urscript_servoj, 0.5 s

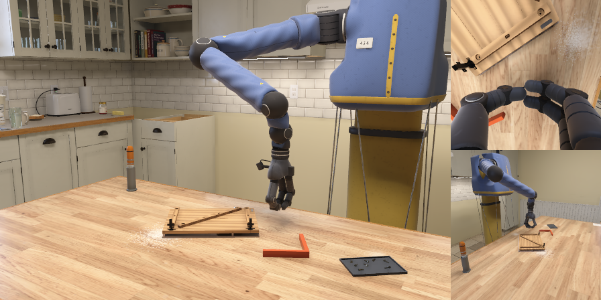R joints 77 40 -110 109 -66 -19 -20, 621 -193 65, 0 0 -100, -100 5 0, 0, tips 0 -11 159, 15 7 160, -15 7 159. Torso joints 867. Base. Camera 1840 362 523, -83 -52 -19, -53 85 0
servoj([1.3433, 0.6933, -1.9173, 1.9042, -1.1520, -0.3313, -0.3536])
rq_move(255)
set_thumb([0.000, -0.011, 0.159])
set_index([0.015, 0.007, 0.160])
set_middle([-0.015, 0.007, 0.159])
set_torso([0.867])
set_base([0.000, 0.000, 0.0000])

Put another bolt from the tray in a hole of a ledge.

servoj([1.3276, 0.8873, -1.9028, 1.9655, -1.1439, -0.3417, -0.5318])
set_thumb([0.000, -0.009, 0.158])
set_index([0.015, 0.006, 0.159])
set_middle([-0.015, 0.007, 0.160])
set_torso([0.871])
set_base([0.000, 0.000, -0.0005])
